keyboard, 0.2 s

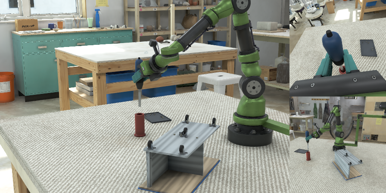R -25 301 1592, -50 51 70, 81 0 59, 33. Camera 540, 0 23 97, 100 2 0

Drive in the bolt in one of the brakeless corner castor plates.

> d10 r27 s24 i2 q2 j2 x10
